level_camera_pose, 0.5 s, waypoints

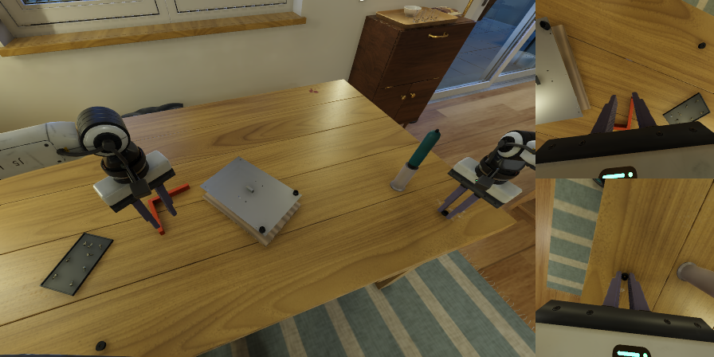R 541 569 356, 0 100 0, -47 0 88, 16. L -258 473 281, 0 100 0, -67 0 -75, 36. Base. Camera 1352, 0 76 65, 100 0 0
R635642339500600500453500588016 L435618320500600500433500425036 B500500500

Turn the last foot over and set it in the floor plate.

R594617329500600500453500588014
